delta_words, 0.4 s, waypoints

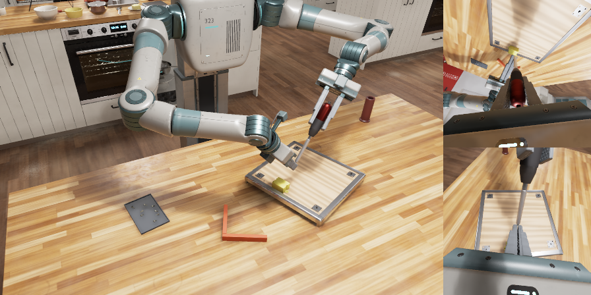R 230 705 880, 53 77 37, 57 1 -82, 2. L 303 571 922, -47 66 -58, 88 31 -36, 32. Camera 820, 0 58 81, 100 0 0

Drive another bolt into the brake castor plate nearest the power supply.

R right 2 up 1 away 2 tipnear 1 tipleft 2 close 2 L right 0 tipaway 0 close 10
